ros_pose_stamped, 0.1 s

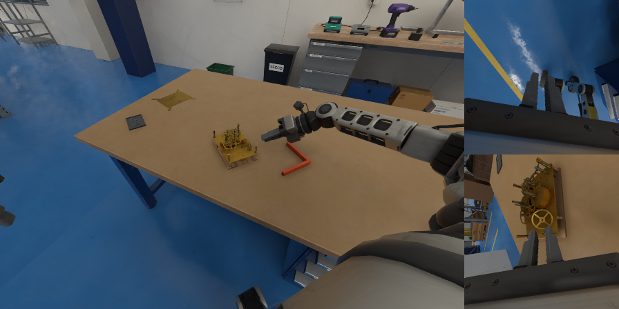R 511 -354 102, 51 62 -59, 12 -73 -67, 13. L 420 300 198, 0 0 -100, -2 -100 0, 12. Base. Head -25 45. Camera 114 -34 510, 64 -30 -71, -42 -91 0
right_pose: {position: {x: 0.5114, y: -0.3544, z: 0.1017}, orientation: {x: -0.890, y: 0.046, z: -0.270, w: 0.365}}
right_gripper: {position: 0.0130}
left_pose: {position: {x: 0.4205, y: 0.2997, z: 0.1975}, orientation: {x: -1.000, y: 0.008, z: 0.001, w: 0.002}}
left_gripper: {position: 0.0122}
base: {forward: 0.0000, left: 0.0000, turn_left: 0.000}
head: {pan: -0.431, tilt: 0.786}

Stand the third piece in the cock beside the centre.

right_pose: {position: {x: 0.5131, y: -0.3507, z: 0.0997}, orientation: {x: -0.890, y: 0.046, z: -0.270, w: 0.365}}
right_gripper: {position: 0.0125}
base: {forward: -0.0001, left: 0.0001, turn_left: 0.000}
head: {pan: -0.429, tilt: 0.785}
